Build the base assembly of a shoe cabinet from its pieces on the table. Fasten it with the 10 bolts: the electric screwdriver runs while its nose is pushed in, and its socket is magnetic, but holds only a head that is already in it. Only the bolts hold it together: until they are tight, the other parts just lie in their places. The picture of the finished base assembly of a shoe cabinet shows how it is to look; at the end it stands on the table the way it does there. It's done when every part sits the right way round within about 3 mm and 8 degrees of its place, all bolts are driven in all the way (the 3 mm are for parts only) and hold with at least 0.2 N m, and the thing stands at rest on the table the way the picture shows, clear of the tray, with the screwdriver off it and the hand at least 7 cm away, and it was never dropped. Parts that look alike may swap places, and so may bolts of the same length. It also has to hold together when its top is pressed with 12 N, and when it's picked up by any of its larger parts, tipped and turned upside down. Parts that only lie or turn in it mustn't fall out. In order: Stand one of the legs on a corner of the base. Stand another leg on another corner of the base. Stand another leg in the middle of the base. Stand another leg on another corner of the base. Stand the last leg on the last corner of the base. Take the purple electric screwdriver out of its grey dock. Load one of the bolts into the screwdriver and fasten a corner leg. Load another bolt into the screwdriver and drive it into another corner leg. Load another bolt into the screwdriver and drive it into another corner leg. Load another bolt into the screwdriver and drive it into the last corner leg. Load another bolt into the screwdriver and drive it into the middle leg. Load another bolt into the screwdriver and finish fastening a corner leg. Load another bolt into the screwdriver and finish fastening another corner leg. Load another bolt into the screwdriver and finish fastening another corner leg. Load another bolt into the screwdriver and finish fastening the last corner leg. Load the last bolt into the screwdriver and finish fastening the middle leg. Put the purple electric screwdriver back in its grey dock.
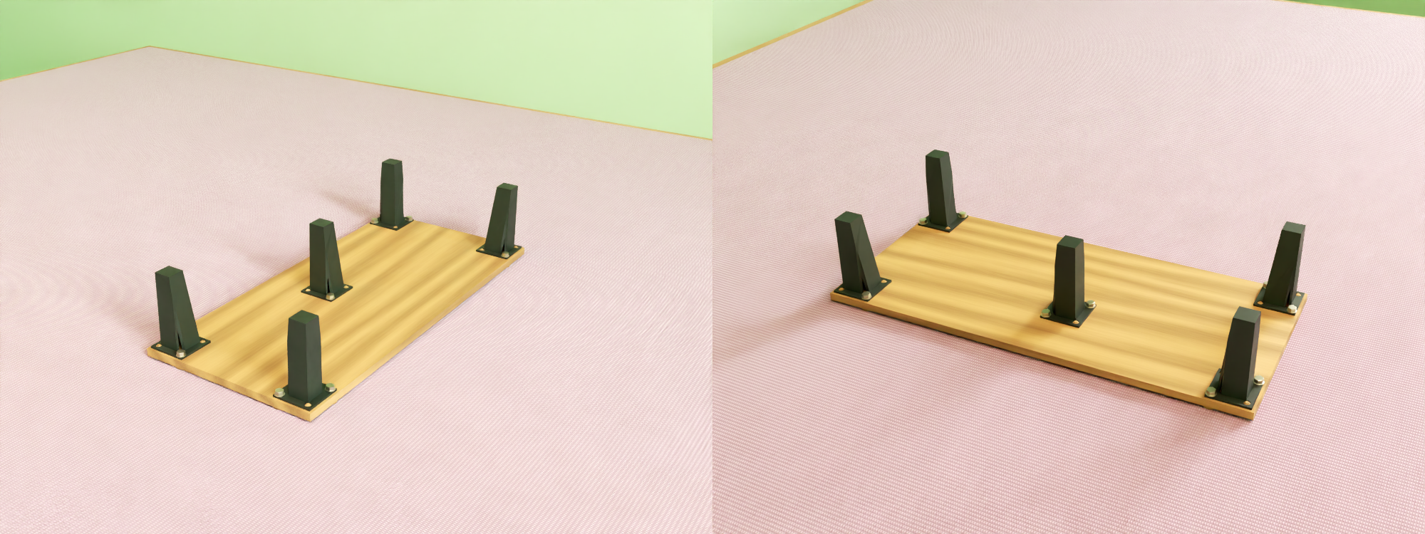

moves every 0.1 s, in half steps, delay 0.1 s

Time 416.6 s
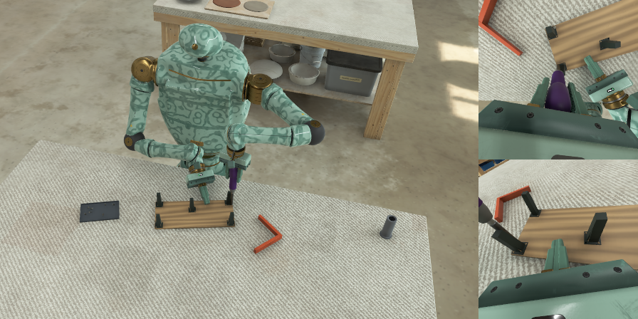C540 R492856597536550421409500458000e409838672 L516823601499600501408499540035e587773615

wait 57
L500506502
L500502502
L500498502
L502492502
L502478500
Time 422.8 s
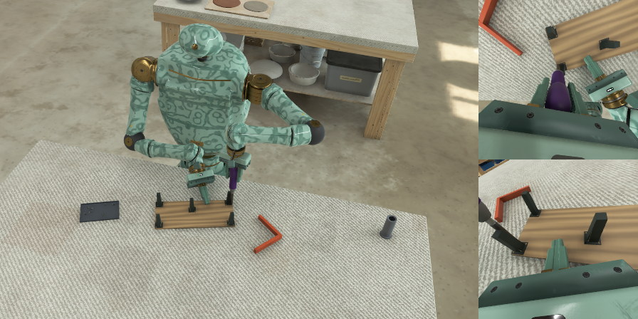C540 R492856597536550421409500458000e409838672 L516823601499600501408499540035e587773615

L502462498
R497504505 L502446498
R495496507 L497440496500502500500
R493480507 L484438491500508500500
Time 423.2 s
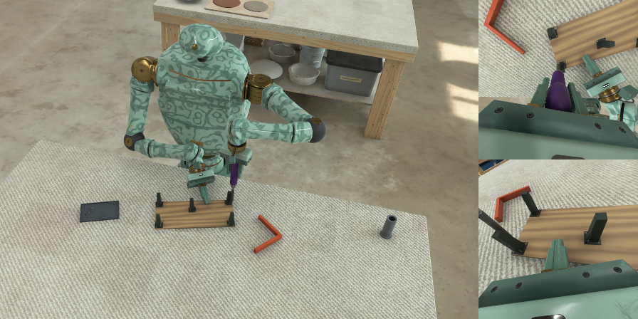C540 R492856598536550421409500458000e409838672 L516814601499600502409498540035e587768615

R489460508496498501514 L463440485500514500500
R480450504485494505509 L439450479500524500500
R467446498473488509500 L420456474500532500500
R455452490462480513500 L407462473500534500500
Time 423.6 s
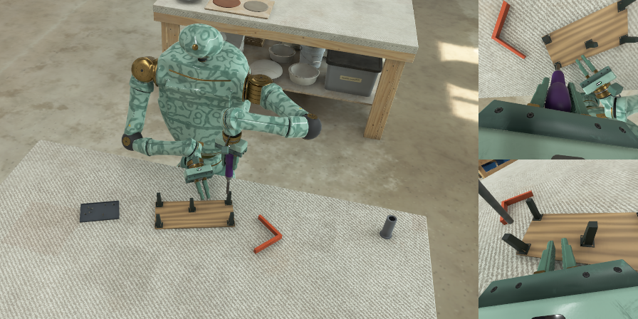C540 R489848598537546419410494456008e403837671 L507802597499600503415498553035e575760607

R448458483451472519500e412472506 L401462470498536500500
R443464478443468523500 L399464472498538500500
R441466478444466525500 L399464472498538502500
R442470482444462529500 L400464474498538502500
